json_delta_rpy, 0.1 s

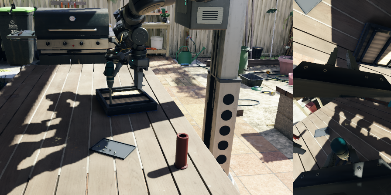R 490 154 198, 39 67 -63, 87 -49 1, 36. L 368 281 181, 0 0 -100, 25 -97 0, 28. Base. Camera 453 1439 543, -10 -93 -34, -99 10 2

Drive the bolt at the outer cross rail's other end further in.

{"right": {"position": {"x": -0.1, "y": 0.1, "z": 6.1}, "grip": 0.00}}
